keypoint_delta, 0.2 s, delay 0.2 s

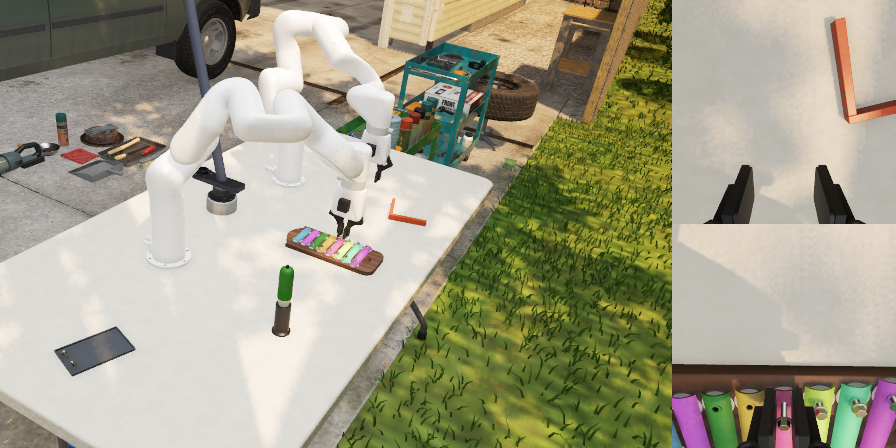R 143 954 1647, -5 100 -6, 90 2 -43, 11. L 225 860 1884, 0 100 0, 91 0 -42, 45. Camera 1010, 6 49 87, 99 -12 0

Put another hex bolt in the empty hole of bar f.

R499501499505500498497500502 L500500500500500500500500500
